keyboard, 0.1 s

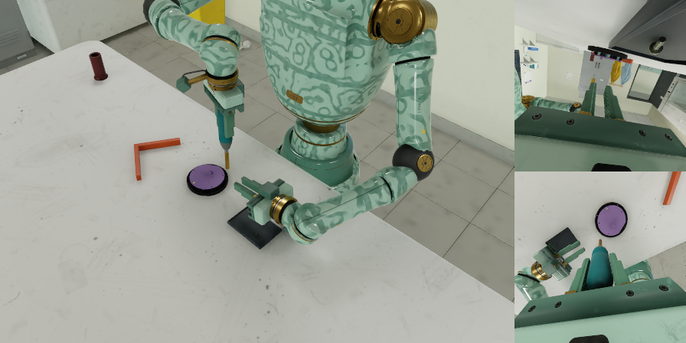R -73 663 811, 0 100 0, -48 0 88, 33. L -34 796 751, -71 13 69, -70 0 -72, 15. Camera 1630, 0 71 71, 100 0 0

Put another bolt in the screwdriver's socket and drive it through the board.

R> a5 f8 w6 e2 x10 L> a17 f3 w5 k4 l4 x1
